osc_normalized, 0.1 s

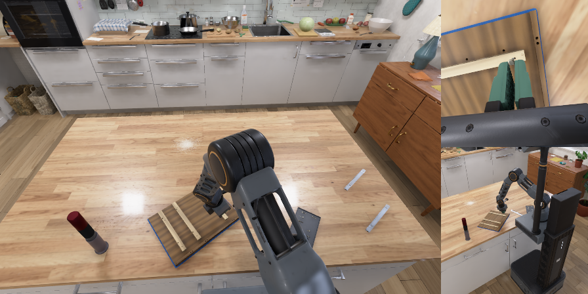R 475 123 72, 13 -29 -95, -86 -52 4, 6. Base. Camera 23 161 829, 73 -5 -68, -7 -100 0

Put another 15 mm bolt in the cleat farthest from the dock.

[0.009, 0.044, -0.002, 0.004, -0.015, 0.017, 1.00, 0.000, 0.000, 0.000]
